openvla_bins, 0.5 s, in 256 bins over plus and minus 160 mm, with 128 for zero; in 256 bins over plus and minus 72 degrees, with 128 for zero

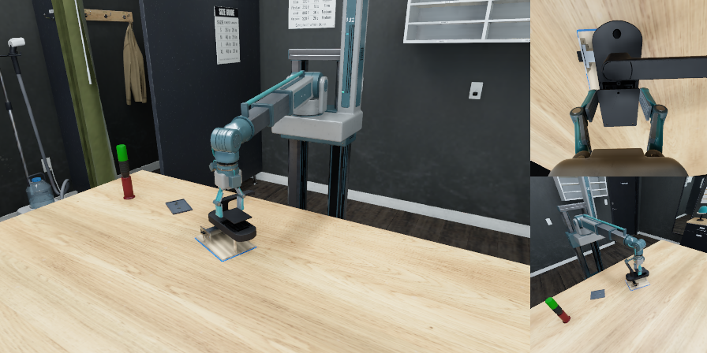R -111 105 1143, 2 93 36, 79 -23 57, 66. Base. Camera 1378, -2 -93 -35

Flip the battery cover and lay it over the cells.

127 129 129 128 128 129 148 128 128 128
